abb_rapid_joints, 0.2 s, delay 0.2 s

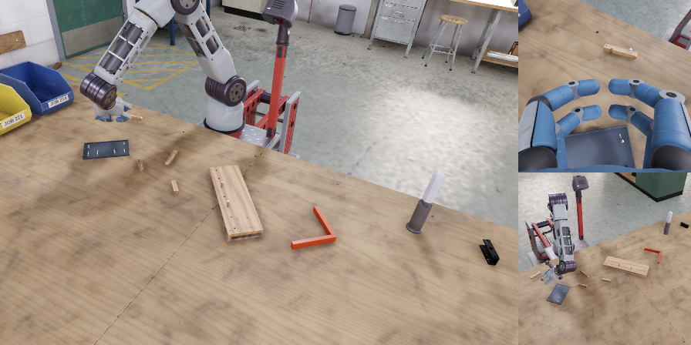R joints 18 26 109 -34 78 -125, 667 -256 83, -58 -40 -72, -57 82 0, 9, tips 18 -13 131, 18 12 130, -18 12 131, -18 -12 130. Torso joints 214. Base. Camera 1561 660 764, -75 -29 -59, -42 90 9
MoveAbsJ [17.8,25.8,109.0,-34.3,78.3,-124.9], vmax, fine, tool0;
g_MoveTo 9.0;
Set_thumb [18.4,-12.5,130.8];
Set_index [18.4,12.5,130.3];
Set_middle [-18.4,12.3,130.6];
Set_ring [-18.4,-12.0,130.3];
Set_torso [214.0];
Set_base [0.0,0.0,0.0];

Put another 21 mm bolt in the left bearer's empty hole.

MoveAbsJ [20.1,25.0,106.1,-22.5,60.5,-136.7], vmax, fine, tool0;
g_MoveTo 9.2;
Set_thumb [18.4,-11.9,130.5];
Set_index [18.4,12.7,130.4];
Set_middle [-18.4,12.4,130.3];
Set_ring [-18.4,-12.2,130.4];
